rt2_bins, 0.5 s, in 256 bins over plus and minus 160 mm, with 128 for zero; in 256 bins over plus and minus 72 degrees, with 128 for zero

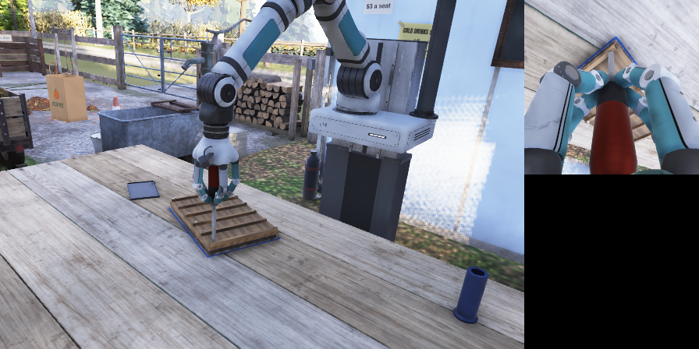R 637 -59 924, 0 -1 -100, -38 -93 1, 19, tips 0 -19 145, 17 -6 145, 10 14 145, -10 13 145, -16 -6 145. Base. Camera 1223 552 1293, -73 -59 -34, -64 77 5

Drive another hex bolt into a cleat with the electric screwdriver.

0 127 129 119 128 128 128 248 128 128 128 128 128 128 128 128 128 128 128 128 128 128 128 128 128 128
